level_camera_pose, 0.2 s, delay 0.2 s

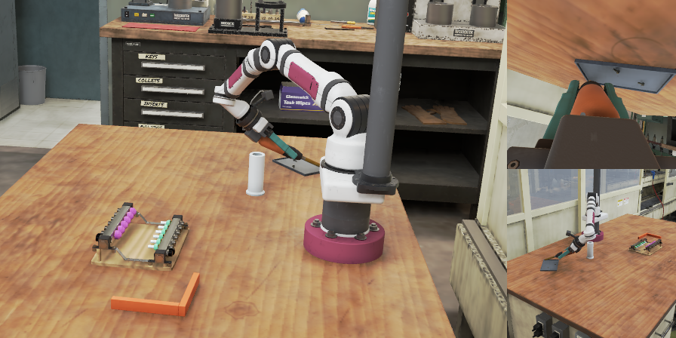R 127 596 1949, 74 66 14, -32 17 93, 32. Camera 652, 1 31 95, 100 -5 0
R532649737574566514468517593032

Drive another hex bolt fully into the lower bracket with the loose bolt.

R532649737575565510462530588000
